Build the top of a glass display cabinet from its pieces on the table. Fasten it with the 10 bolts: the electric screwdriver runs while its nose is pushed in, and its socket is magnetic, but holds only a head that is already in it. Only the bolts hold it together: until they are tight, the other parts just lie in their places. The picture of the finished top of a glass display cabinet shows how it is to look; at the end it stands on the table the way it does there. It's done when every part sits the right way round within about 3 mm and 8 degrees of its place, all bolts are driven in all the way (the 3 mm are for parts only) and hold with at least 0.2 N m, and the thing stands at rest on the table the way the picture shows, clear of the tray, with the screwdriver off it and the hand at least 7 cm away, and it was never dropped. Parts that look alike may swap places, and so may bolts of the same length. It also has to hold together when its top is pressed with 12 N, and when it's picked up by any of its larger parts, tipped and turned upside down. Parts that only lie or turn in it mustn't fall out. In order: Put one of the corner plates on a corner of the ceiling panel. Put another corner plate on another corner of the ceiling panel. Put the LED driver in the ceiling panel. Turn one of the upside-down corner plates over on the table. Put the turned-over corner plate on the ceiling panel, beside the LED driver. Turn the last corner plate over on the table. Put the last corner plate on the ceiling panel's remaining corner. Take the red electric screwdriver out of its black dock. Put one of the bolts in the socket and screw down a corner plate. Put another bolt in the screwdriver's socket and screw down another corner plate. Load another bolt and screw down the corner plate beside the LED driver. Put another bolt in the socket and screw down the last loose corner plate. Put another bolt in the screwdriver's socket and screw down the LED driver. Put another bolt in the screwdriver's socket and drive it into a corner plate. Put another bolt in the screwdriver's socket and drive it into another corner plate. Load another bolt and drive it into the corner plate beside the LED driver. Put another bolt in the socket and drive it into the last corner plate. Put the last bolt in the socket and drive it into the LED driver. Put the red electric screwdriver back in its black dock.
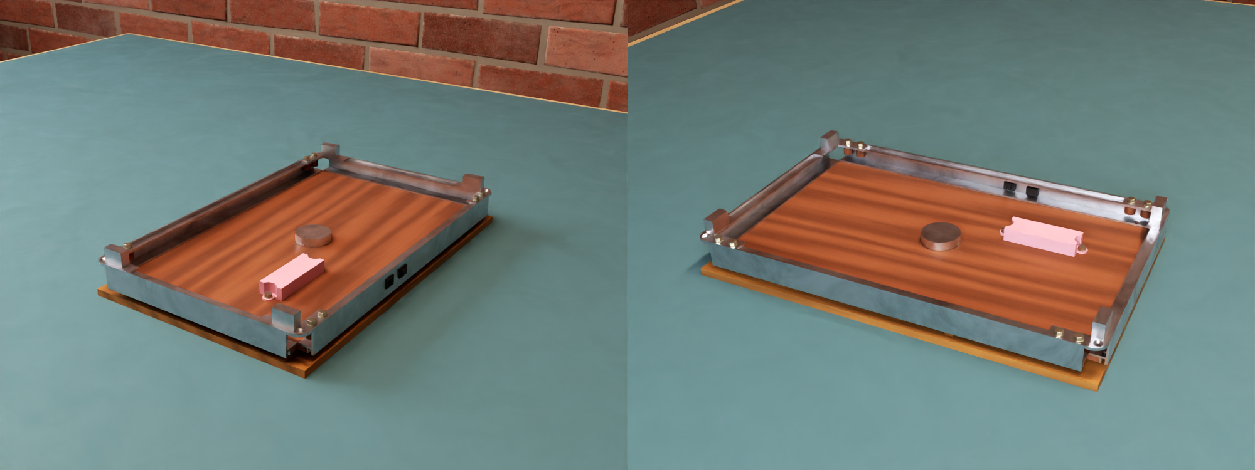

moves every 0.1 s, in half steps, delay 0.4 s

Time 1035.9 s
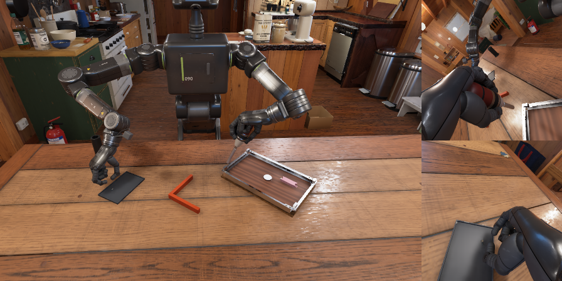C532 R406650420516597483429500429005t518533606i518561607m506543574r490540566l479539560e359581497 L527610434467595500590531468026t516474624i523434625m506432625r490457556l478458551e588603488

R500498504500520500500
R501498503500512500500
hold
R499498502
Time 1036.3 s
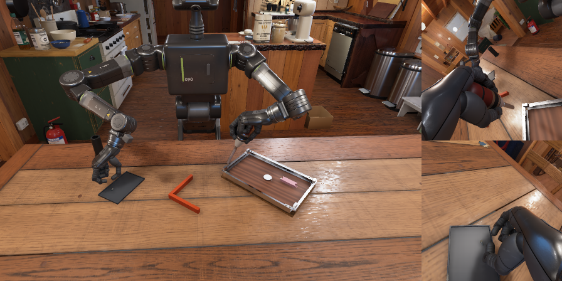C532 R407650421512597480414500449005t518533606i518561607m506543574r490540566l479539560e363584491 L527610434467595500590531468026t516474624i523434625m506432625r490457556l478458551e588603487

Lt501468487
Lt501468488
hold
hold
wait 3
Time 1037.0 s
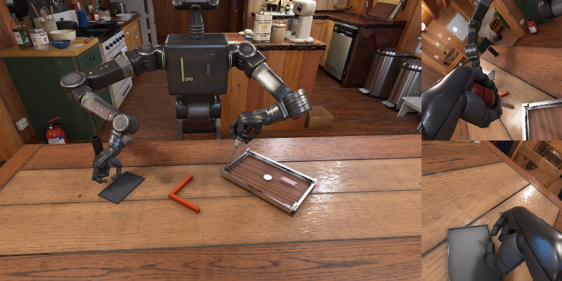C532 R407650421511597479411500454005t518533606i518561607m506543574r490540566l479539560e364584490 L527610434467595500590531468026t515474624i523434625m506432625r490457556l478458551e588603487

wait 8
Li499512497
hold
hold
hold
hold
hold
R504508497500496500500
R506522492500488500500
R509534491500484500500
R505536494 Lt501469488
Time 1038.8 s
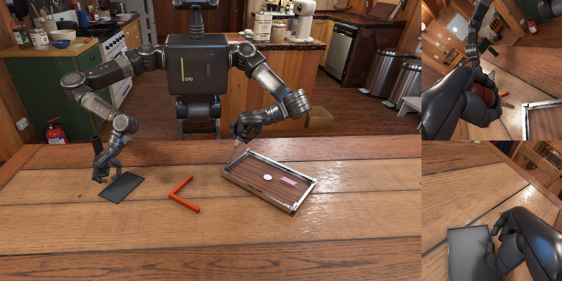C532 R407650421511597479411500454005t518533606i518561607m506543574r490540566l479539560e364584490 L527610434467595500590531468026t515474624i524434626m506432625r490457556l478458551e588603487

R503526499
hold
hold
hold
